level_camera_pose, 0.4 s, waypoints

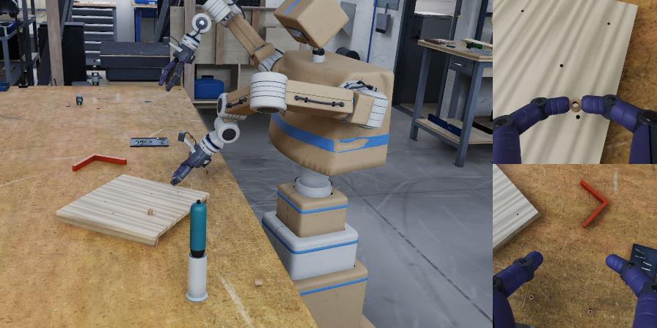R -255 390 1765, -48 85 -21, -40 0 92, 70, tips 0 -44 146, 0 43 147. L -192 615 1454, -67 74 2, 3 0 100, 9, tips 0 13 129, 0 -12 129. Base. Camera 1440, 2 35 94, 100 -5 0
R436598691452585479460500592070t500500500i500500500 L452654614433574502503500600009t500500500i500500500 B500500500

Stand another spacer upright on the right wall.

R436598692452585479460500592070 L452654615433574502503500600000t500498499i500505498 B501503495
